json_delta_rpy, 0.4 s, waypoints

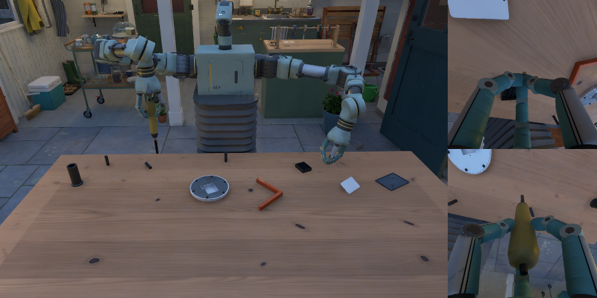R 456 -284 1067, 0 -1 -100, -26 -97 1, 25, tips 0 -20 145, 19 11 145, -17 10 145. L 487 413 859, 11 -29 -95, 93 -31 20, 0, tips 0 5 143, 5 -1 143, -5 -4 143. Base. Camera 1534 0 1545, -86 -1 -51, 0 100 -1

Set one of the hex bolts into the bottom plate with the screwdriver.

{"right": {"position": {"x": -15.4, "y": 123.3, "z": -1.8}, "rotation": {"roll": 0.4, "pitch": 0.0, "yaw": 0.0}, "grip": 0.07, "thumb": {"thumb_x": 1.0, "thumb_y": 28.9, "thumb_z": -17.9}, "index": {"index_x": -33.6, "index_y": -22.2, "index_z": -28.0}, "middle": {"middle_x": 32.0, "middle_y": -18.8, "middle_z": -24.0}}, "left": {"position": {"x": -23.2, "y": -104.4, "z": -7.6}, "rotation": {"roll": -5.8, "pitch": -18.4, "yaw": -26.6}, "grip": 0.23, "thumb": {"thumb_x": 0.0, "thumb_y": -22.0, "thumb_z": -16.3}, "index": {"index_x": -29.7, "index_y": 14.5, "index_z": -27.8}, "middle": {"middle_x": 29.3, "middle_y": 17.5, "middle_z": -28.8}}}
